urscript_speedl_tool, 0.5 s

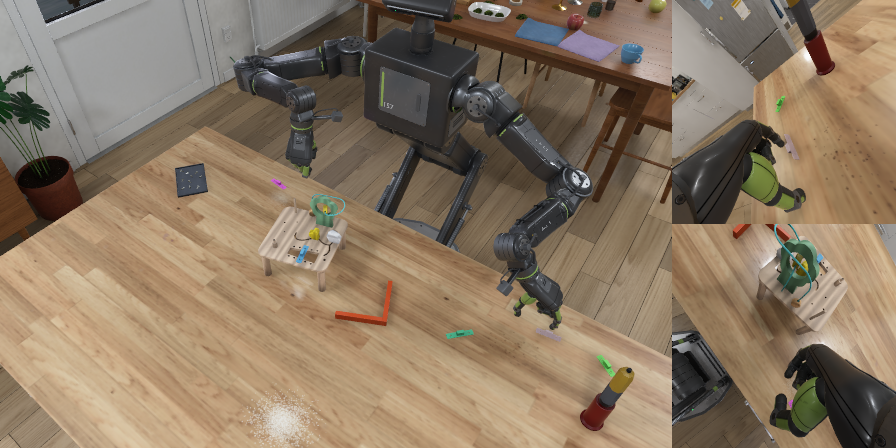R -91 985 1219, 14 87 48, -25 50 -83, 14, tips 17 27 107, 17 68 108, 6 44 74, -10 40 66, -21 39 60. L 471 1093 738, 1 100 0, -87 1 49, 46, tips 17 -5 124, 15 -88 125, 6 -43 74, -10 -40 66, -21 -39 59. Base. Camera 1890, -1 71 70, 100 2 0

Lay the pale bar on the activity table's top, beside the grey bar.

speedl(in_tool([0.000, 0.000, 0.000, 0.00, 0.00, 0.00]), a=5) # right
rq_move(218) # right
set_thumb([0.000, 0.000, 0.000]) # right
set_index([0.000, 0.000, 0.000]) # right
set_middle([0.000, 0.000, 0.000]) # right
set_ring([0.000, 0.000, 0.000]) # right
set_little([0.000, 0.000, 0.000]) # right
speedl(in_tool([0.014, 0.005, 0.017, 0.00, 0.00, -0.01]), a=5) # left
rq_move(127) # left
set_thumb([-0.005, 0.002, 0.000]) # left
set_index([0.000, -0.002, 0.000]) # left
set_middle([0.000, 0.000, 0.000]) # left
set_ring([0.000, 0.000, 0.000]) # left
set_little([0.000, 0.000, 0.000]) # left
set_base([0.000, 0.000, 0.000])
